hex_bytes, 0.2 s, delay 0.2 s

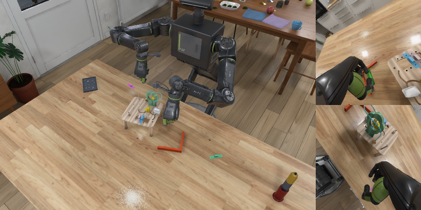R -92 986 1219, 14 87 48, -25 50 -83, 14, tips 17 27 107, 17 68 108, 6 44 74, -10 40 66, -21 39 60. L 32 985 853, -1 97 22, 26 -21 94, 5, tips 18 -32 106, 18 -60 108, 7 -45 63, -10 -43 56, -22 -42 51. Base. Camera 1890, -1 71 70, 100 2 0

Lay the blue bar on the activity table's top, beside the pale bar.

7FB7FE802800800800DB0800800800800800800800800800800800800800800800A3A81B82D88E7B9848FFF800800800800800800800800800800800800800800800800800800
